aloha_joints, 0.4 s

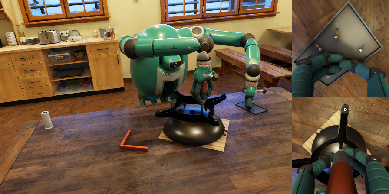R joints 107 44 -75 75 96 -91 140, 568 -93 209, 0 1 -100, 7 -100 -1, 18, tips 0 -19 146, 12 16 146, -12 17 146. L joints 72 72 -72 99 -100 70 -2, 471 318 1, 0 0 -100, 69 -73 0, 0, tips 0 6 128, 12 -5 129, -12 -5 129. Torso joints 444. Base. Camera 1248 -638 614, -85 34 -41, 41 91 -8
[1.249, 1.259, -1.264, 1.728, -1.737, 1.215, -0.032, 0.00, 0.000, 0.006, 0.128, 0.012, -0.005, 0.129, -0.012, -0.005, 0.129, 1.874, 0.764, -1.317, 1.309, 1.684, -1.585, 2.450, 0.14, 0.000, -0.019, 0.146, 0.012, 0.016, 0.146, -0.012, 0.017, 0.146, 0.444, 0.000, 0.000, 0.000]

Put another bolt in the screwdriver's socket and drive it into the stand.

[1.272, 1.309, -1.232, 1.777, -1.679, 1.236, -0.094, 0.00, 0.000, 0.005, 0.128, 0.012, -0.005, 0.129, -0.012, -0.004, 0.129, 1.928, 0.776, -1.285, 1.295, 1.714, -1.654, 2.446, 0.02, 0.000, 0.001, 0.137, 0.012, 0.003, 0.141, -0.012, 0.000, 0.139, 0.444, 0.000, 0.000, 0.000]
